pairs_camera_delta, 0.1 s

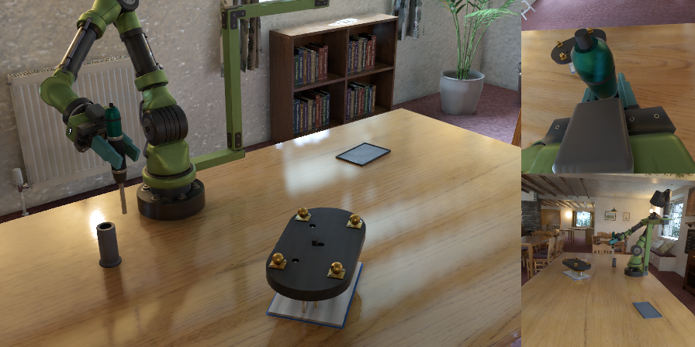R -266 -33 1205, 72 62 -31, -60 34 -72, 35. Camera 718, -2 -91 -42

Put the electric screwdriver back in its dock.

position x=-32 y=+12 z=+6 rotation rx=+0.1 ry=+1.2 rz=+1.1 grip=-35
